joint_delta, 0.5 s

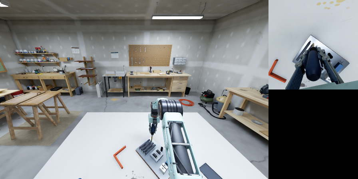R joints 4 57 0 68 0 54 -4, 661 -41 163, 2 0 -100, 0 -100 0, 29. Torso joints 436. Base. Camera 13 135 851, 93 0 -37, 0 -100 0

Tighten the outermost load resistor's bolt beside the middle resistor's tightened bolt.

R500501499497499502500486 B500500500
